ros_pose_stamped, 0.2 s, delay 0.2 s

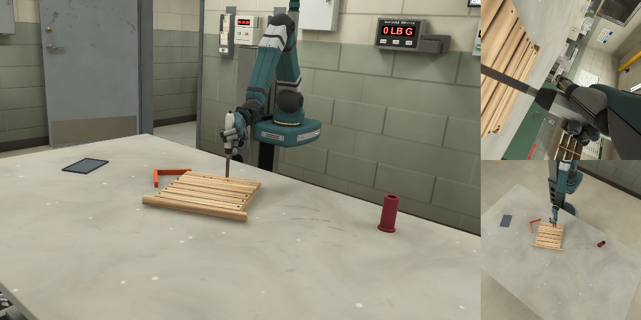R 146 -599 167, -43 -84 -33, 87 -48 11, 0, tips 65 96 79, 22 32 68, 4 34 59. Base. Camera 977 -1580 501, -57 77 -29, 79 60 6
pose: {position: {x: 0.1465, y: -0.5986, z: 0.1669}, orientation: {x: 0.718, y: 0.388, z: -0.474, w: 0.330}}
gripper: {position: 0.0000}
thumb: {thumb_x: 0.0649, thumb_y: 0.0957, thumb_z: 0.0786}
index: {index_x: 0.0215, index_y: 0.0321, index_z: 0.0682}
middle: {middle_x: 0.0045, middle_y: 0.0335, middle_z: 0.0588}
base: {forward: 0.0000, left: 0.0000, turn_left: 0.000}

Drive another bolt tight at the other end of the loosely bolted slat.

pose: {position: {x: 0.1488, y: -0.5969, z: 0.1657}, orientation: {x: 0.719, y: 0.388, z: -0.473, w: 0.329}}
thumb: {thumb_x: 0.0642, thumb_y: 0.0954, thumb_z: 0.0795}
index: {index_x: 0.0221, index_y: 0.0340, index_z: 0.0630}
middle: {middle_x: 0.0049, middle_y: 0.0384, middle_z: 0.0543}
